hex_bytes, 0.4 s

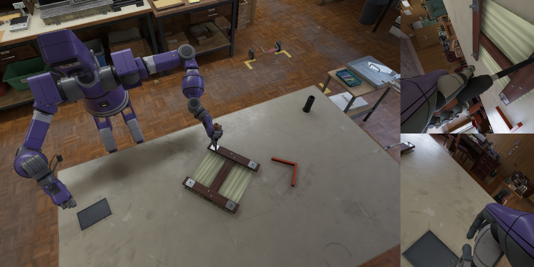R -600 946 383, -1 100 0, 67 1 -75, 4, tips 18 33 106, 18 61 108, 6 44 74, -10 40 66. L 83 941 712, 93 35 -13, 17 -9 98, 0, tips 65 -96 79, 21 -29 71, 5 -25 64, -11 -25 57. Base. Camera 1119, -4 79 61, 100 5 0

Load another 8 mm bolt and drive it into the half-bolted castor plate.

800800800800800800F4C8008008008008008008008008008008008007DB7F87E9800800800FFF800800800800800800800800800800800800800800800
